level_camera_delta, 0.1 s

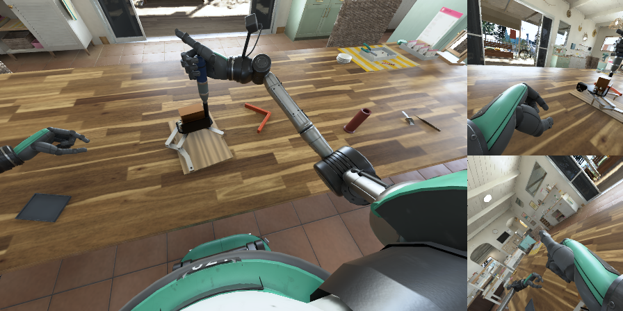R -141 218 415, -87 6 -50, -50 -1 87, 0, tips 65 95 80, 22 37 67, 5 38 72, -11 34 69, -29 48 77. L -488 433 314, 78 59 21, 4 27 -96, 7, tips 14 -31 124, 15 -63 125, 7 -44 74, -10 -40 66, -21 -39 59. Base. Head -14 49. Camera 506, 3 84 55, 100 -3 0

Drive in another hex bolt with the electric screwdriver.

R501505501499500500500t499500500i500502497m500502495r500501496l500500499 L500500501500500500501t500500500i500500500m500500500l500500499 B500500500 E500500
